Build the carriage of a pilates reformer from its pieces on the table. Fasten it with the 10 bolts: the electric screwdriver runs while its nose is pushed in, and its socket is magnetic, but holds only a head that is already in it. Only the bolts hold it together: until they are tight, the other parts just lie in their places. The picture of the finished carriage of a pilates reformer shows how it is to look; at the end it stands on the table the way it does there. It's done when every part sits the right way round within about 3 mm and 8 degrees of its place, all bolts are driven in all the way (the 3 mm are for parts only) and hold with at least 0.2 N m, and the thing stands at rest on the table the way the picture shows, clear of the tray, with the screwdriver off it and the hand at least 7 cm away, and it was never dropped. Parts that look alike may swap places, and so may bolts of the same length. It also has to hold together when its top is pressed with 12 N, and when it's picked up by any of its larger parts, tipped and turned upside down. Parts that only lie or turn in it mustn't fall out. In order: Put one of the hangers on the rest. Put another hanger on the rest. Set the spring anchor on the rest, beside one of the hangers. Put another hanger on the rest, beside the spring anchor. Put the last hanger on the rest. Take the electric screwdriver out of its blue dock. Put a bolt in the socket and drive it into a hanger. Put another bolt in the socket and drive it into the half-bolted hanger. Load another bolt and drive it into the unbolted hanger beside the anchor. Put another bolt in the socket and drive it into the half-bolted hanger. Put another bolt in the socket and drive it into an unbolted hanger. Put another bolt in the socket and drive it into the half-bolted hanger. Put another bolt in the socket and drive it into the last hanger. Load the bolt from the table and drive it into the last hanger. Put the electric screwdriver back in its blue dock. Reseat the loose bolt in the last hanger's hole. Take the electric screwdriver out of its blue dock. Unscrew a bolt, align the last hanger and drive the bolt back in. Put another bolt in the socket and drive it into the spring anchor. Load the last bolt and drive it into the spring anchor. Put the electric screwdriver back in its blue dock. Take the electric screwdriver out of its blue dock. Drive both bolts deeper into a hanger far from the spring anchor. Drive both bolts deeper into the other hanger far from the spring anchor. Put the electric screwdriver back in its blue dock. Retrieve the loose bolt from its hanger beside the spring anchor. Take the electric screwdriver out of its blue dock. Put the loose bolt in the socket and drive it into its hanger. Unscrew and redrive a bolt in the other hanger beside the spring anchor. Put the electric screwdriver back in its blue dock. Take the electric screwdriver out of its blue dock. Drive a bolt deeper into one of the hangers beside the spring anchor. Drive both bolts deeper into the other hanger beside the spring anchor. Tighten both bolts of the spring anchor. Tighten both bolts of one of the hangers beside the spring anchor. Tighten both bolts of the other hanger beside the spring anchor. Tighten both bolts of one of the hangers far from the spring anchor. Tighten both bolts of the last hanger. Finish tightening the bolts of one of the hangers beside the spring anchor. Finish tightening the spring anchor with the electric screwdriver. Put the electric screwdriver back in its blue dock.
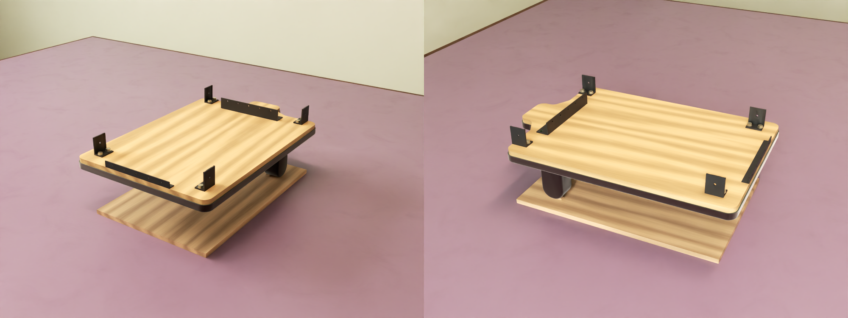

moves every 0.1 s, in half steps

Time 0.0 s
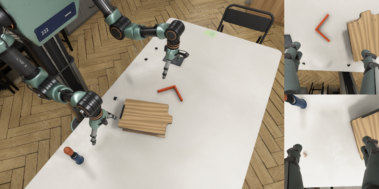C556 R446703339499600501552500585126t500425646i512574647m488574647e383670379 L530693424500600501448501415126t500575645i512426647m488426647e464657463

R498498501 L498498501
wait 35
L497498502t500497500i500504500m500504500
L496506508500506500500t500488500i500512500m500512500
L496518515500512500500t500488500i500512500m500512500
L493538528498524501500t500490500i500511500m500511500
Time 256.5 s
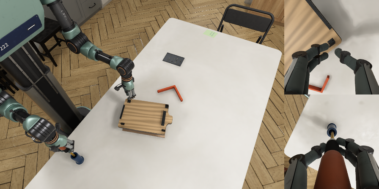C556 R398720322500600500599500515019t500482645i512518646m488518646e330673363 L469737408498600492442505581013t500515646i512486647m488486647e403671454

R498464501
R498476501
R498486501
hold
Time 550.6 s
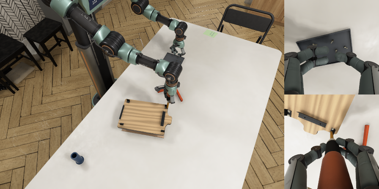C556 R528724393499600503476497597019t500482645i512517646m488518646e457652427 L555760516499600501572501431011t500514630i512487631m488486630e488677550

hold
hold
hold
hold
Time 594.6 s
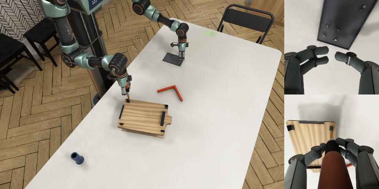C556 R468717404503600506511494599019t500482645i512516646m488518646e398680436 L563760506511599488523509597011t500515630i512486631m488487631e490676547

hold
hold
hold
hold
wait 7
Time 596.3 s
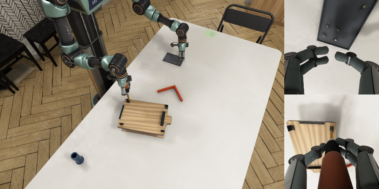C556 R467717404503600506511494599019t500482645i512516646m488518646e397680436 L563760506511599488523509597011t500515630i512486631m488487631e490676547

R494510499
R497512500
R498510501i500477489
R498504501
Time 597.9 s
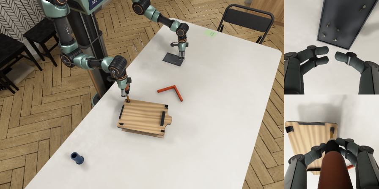C556 R467720404503600506511494599019t500482645i512516646m488518646e396680436 L563760506511599488523509597011t500515630i512486631m488487631e490676547

hold
hold
hold
hold
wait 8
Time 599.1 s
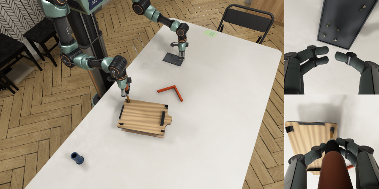C556 R467720404503600506511494599019t500482645i512516646m488518646e396680436 L563760506511599488523509597011t500515630i512486631m488487631e490676547

hold
hold
hold
R500500503
R499502506
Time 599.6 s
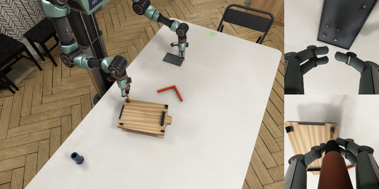C556 R467720404503600506511494599019t500482645i512516646m488518646e396680437 L563760506511599488523509597011t500515630i512486631m488487631e490676547

R498504504
R498502501
R498500501
R498500501
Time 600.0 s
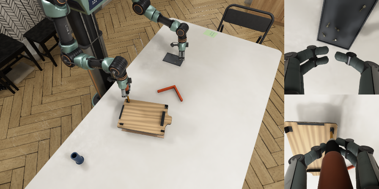C556 R467721404503600506511494599019t500482645i512516646m488518646e396680437 L563760506511599488523509597011t500515630i512486631m488487631e490676547

hold
hold
R498498501
hold
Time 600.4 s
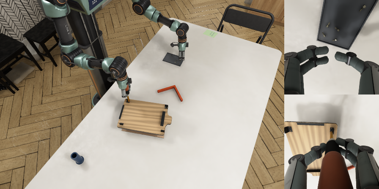C556 R467722404503600506511494599019t500482645i512516646m488518646e396680437 L563760506511599488523509597011t500515630i512486631m488487631e490676547

hold
R498498501
hold
hold
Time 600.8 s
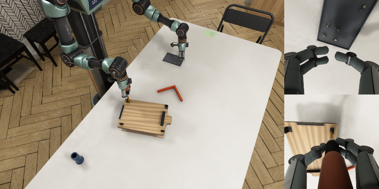C556 R467722404503600506511494599019t500482645i512516646m488518646e396680437 L563760506511599488523509597011t500515630i512486631m488487631e490676547

R498498501
hold
hold
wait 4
R500496503
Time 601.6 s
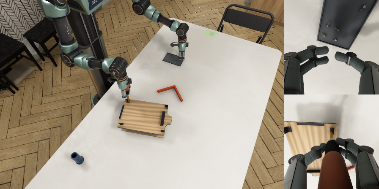C556 R467722404503600506511494599019t500482645i512516646m488518646e396680438 L563760506511599488523509597011t500515630i512486631m488487631e490676547

R501496502
R503496500
hold
hold
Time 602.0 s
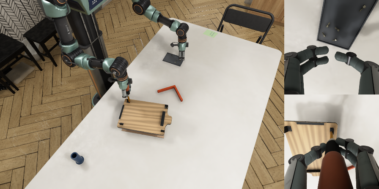C556 R468722404503600506511494599019t500482645i512516646m488518646e397680438 L563760506511599488523509597011t500515630i512486631m488487631e490676547

hold
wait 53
R500498503
hold
R498498504
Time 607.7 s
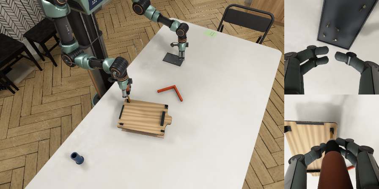C556 R468723404503600506511494599019t500482645i512516646m488518646e397680438 L563760506511599488523509597011t500515630i512486631m488487631e490676547

hold
R498498501
hold
hold
hold
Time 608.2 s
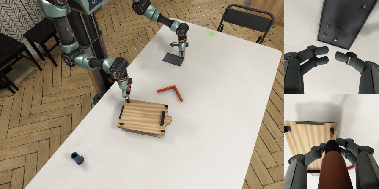C556 R468723404503600506511494599019t500482645i512516646m488518646e397680438 L563760506511599488523509597011t500515630i512486631m488487631e490676547

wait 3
R498498501
hold
hold
R497498502
hold
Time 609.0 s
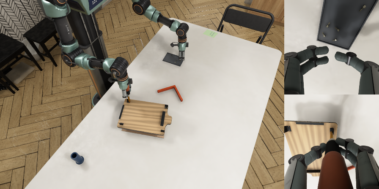C556 R468723404503600506511494599019t500482645i512516646m488518646e397680438 L563760506511599488523509597011t500515630i512486631m488487631e490676547

hold
R498498501
hold
hold
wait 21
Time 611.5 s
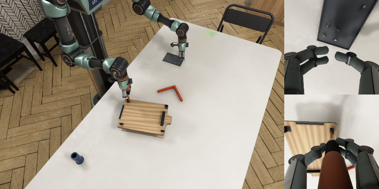C556 R468723404503600506511494599019t500482645i512516646m488518646e397680438 L563760506511599488523509597011t500515630i512486631m488487631e490676547

hold
hold
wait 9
R497498500
R496498498
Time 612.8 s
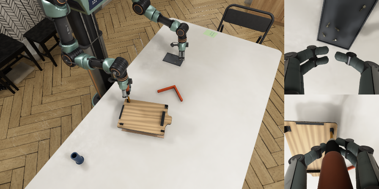C556 R468723404503600506511494599019t500482645i512516646m488518646e397680438 L563760506511599488523509597011t500515630i512486631m488487631e490676547

R495498496
hold
R496498498
hold
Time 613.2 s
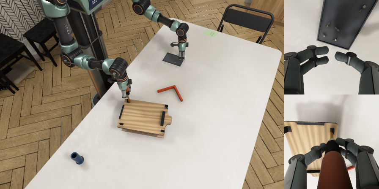C556 R468723403503600506511493599019t500482645i512516646m488518646e396680437 L563760506511599488523509597011t500515630i512486631m488487631e490676547

hold
hold
R500498503
R501498504
R501498504i500477490
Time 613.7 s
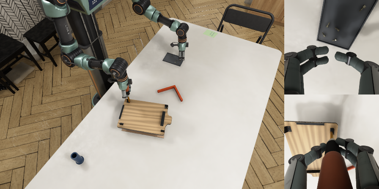C556 R468723404503600506511494599019t500482645i512516646m488518646e397680437 L563760506511599488523509597011t500515630i512486631m488487631e490676547

R501498504
hold
hold
hold
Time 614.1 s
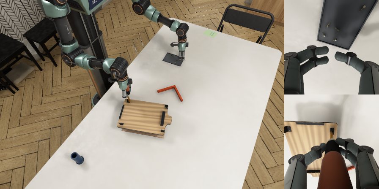C556 R468723404503600506511494599019t500482645i512516646m488518646e397680438 L563760506511599488523509597011t500515630i512486631m488487631e490676547

hold
hold
hold
hold
hold
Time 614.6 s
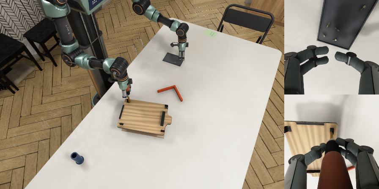C556 R468723404503600506511494599019t500482645i512516646m488518646e397680438 L563760506511599488523509597011t500515630i512486631m488487631e490676547

hold
hold
hold
hold
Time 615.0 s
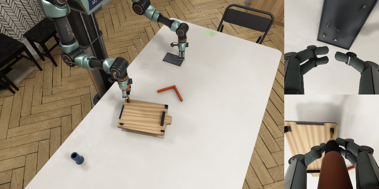C556 R468723404503600506511494599019t500482645i512516646m488518646e397680438 L563760506511599488523509597011t500515630i512486631m488487631e490676547

hold
hold
hold
hold
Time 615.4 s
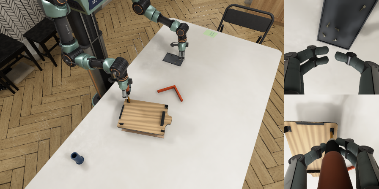C556 R468723404503600506511494599019t500482645i512516646m488518646e397680438 L563760506511599488523509597011t500515630i512486631m488487631e490676547

hold
hold
hold
hold
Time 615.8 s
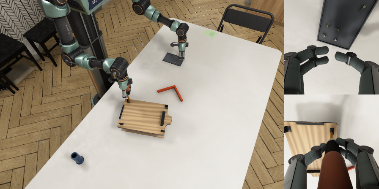C556 R468723404503600506511494599019t500482645i512516646m488518646e397680438 L563760506511599488523509597011t500515630i512486631m488487631e490676547

hold
hold
hold
hold
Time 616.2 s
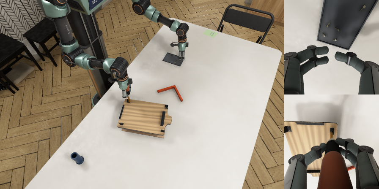C556 R468723404503600506511494599019t500482645i512516646m488518646e397680438 L563760506511599488523509597011t500515630i512486631m488487631e490676547

hold
hold
hold
hold
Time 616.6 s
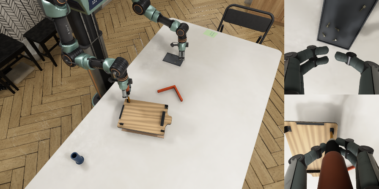C556 R468723404503600506511494599019t500482645i512516646m488518646e397680438 L563760506511599488523509597011t500515630i512486631m488487631e490676547

hold
hold
R498500501
R498504501
R498508501
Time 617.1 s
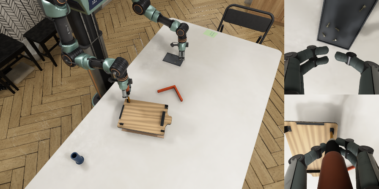C556 R468723404503600506511494599019t500482645i512516646m488518646e397680438 L563760506511599488523509597011t500515630i512486631m488487631e490676547

R497512502
R498512504
hold
R498510501
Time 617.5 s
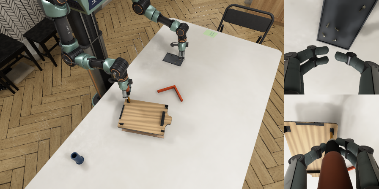C556 R468724404503600505511494599019t500482645i512516646m488518646e397680439 L563760506511599488523509597011t500515630i512486631m488487631e490676547

hold
hold
R498510501
hold
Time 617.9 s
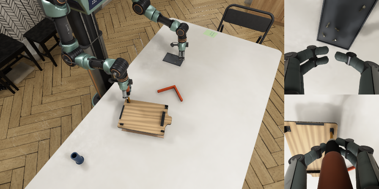C556 R468725404503600505511494599018t500482645i512516646m488518646e397680439 L563760506511599488523509597011t500515630i512486631m488487631e490676547

hold
R497508502
R497502502
R498496501
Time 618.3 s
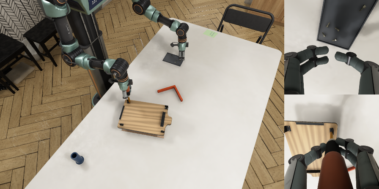C556 R468725404503600505511494599019t500482645i512516646m488518646e397680439 L563760506511599488523509597011t500515630i512486631m488487631e490676547

R497492500
R497490500
hold
hold
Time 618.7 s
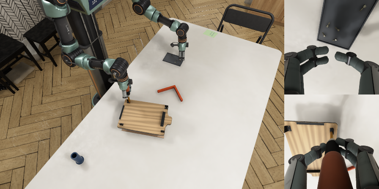C556 R468724404503600506511494599019t500482645i512516646m488518646e397680438 L563760506511599488523509597011t500515630i512486631m488487631e490676547

hold
hold
R500502503
R498508504
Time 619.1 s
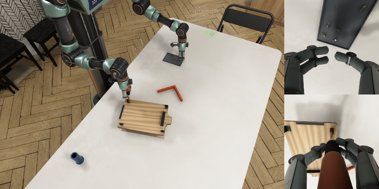C556 R468724404503600506511494599019t500482645i512516646m488518646e397680438 L563760506511599488523509597011t500515630i512486631m488487631e490676547

R497510502 L498500501
R497512502
R497510502500500500500
hold
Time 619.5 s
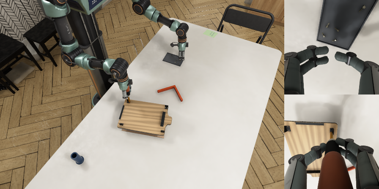C556 R468725404503600505511494599019t500482645i512516646m488518646e397680439 L563760506511599488523509597011t500515630i512486631m488487631e490676547

R497508502
hold
R497510502
hold
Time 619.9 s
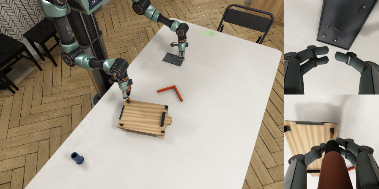C556 R468725404503600505511495599019t500482645i512516646m488518646e397680439 L563760506511599488523509597011t500515630i512486631m488487631e490676547

R497508502
hold
R496502501
R496496501
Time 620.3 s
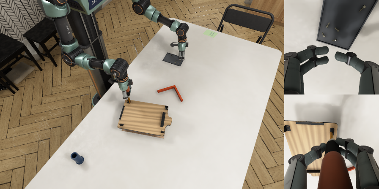C556 R468725404503600505511495599019t500482645i512516646m488518646e397680439 L563760506511599488523509597011t500515630i512486631m488487631e490676547

R497492502
R497492502
hold
hold
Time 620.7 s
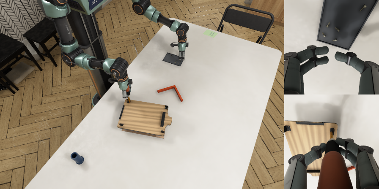C556 R468724404503600505511494599019t500482645i512516646m488518646e397680438 L563760506511599488523509597011t500515630i512486631m488487631e490676547

R497496502
hold
hold
hold
